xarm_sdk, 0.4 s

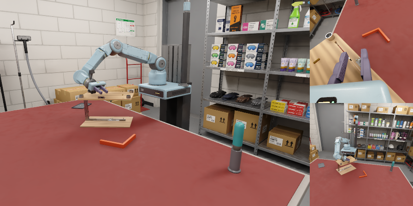R 684 196 216, -15 92 -35, 99 17 2, 30. Base. Camera 1219 1221 450, -66 -71 -26, -73 68 1
arm.set_servo_cartesian([684.3, 196.1, 215.5, 177.0, -69.4, 102.6])
arm.set_gripper_position(351)
base.move(0.0, 0.0, 0.0)

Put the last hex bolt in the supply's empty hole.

arm.set_servo_cartesian([681.1, 174.8, 246.3, 183.1, -67.7, 95.8])
arm.set_gripper_position(322)
base.move(0.0, -0.1, 0.0)
